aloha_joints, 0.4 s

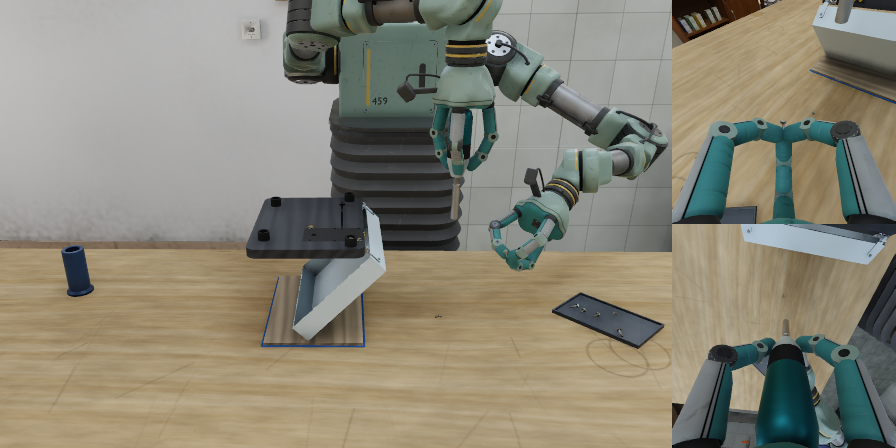R joints 107 -3 -95 59 -109 113 45, 552 70 275, 0 2 -100, -94 35 1, 22, tips 0 -19 146, 20 12 147, -13 9 146. L joints 40 55 -54 114 -128 38 -73, 548 158 106, 58 -65 -48, -54 -76 37, 0, tips 0 8 131, 7 -5 131, -7 -4 130. Torso joints 319. Base. Camera 1416 -90 515, -93 -4 -37, -4 100 -1
[0.701, 0.957, -0.939, 1.982, -2.241, 0.663, -1.282, 0.00, 0.000, 0.008, 0.131, 0.007, -0.005, 0.131, -0.007, -0.004, 0.130, 1.869, -0.053, -1.664, 1.023, -1.895, 1.965, 0.778, 0.16, 0.000, -0.019, 0.146, 0.020, 0.012, 0.147, -0.013, 0.009, 0.146, 0.319, 0.000, 0.000, 0.000]

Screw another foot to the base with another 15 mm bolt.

[0.424, 0.754, -0.741, 1.987, -2.473, 0.390, -1.121, 0.00, 0.000, 0.007, 0.131, 0.004, -0.002, 0.129, -0.005, -0.003, 0.129, 1.826, -0.070, -1.634, 1.035, -1.945, 1.958, 0.831, 0.05, 0.000, 0.007, 0.131, -0.012, -0.009, 0.123, 0.016, -0.009, 0.122, 0.320, 0.000, 0.000, 0.000]
